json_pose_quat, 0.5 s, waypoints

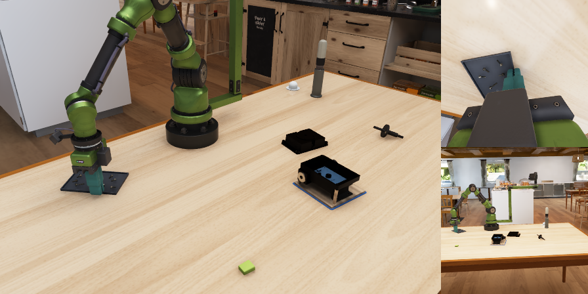R 91 -372 15, 0 0 -100, 66 -75 0, 3. Camera 875 -647 553, -66 58 -48, 66 75 0
{"arm": {"position": [0.091, -0.372, 0.015], "rotation": [0.003, -0.935, -0.354, 0.000], "gripper": 0.003}}

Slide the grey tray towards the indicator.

{"arm": {"position": [0.288, -0.332, 0.016], "rotation": [0.002, -0.935, -0.354, -0.001], "gripper": 0.000}}
